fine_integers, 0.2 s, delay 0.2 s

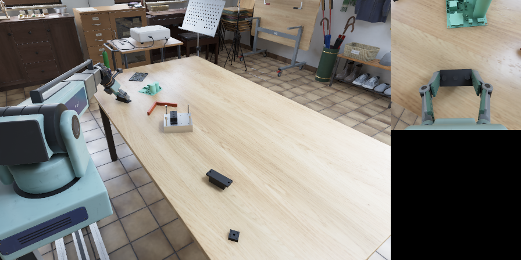R 468 741 797, 51 25 -82, 44 -90 0, 66. Base. Camera 94 -584 1428, 46 70 -55, 84 -55 1
46763,74121,79652,-27998,-6513,-8779,6555,0,0,0

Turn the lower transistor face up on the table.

46672,74075,78825,-27985,-6506,-8771,5569,0,1,0
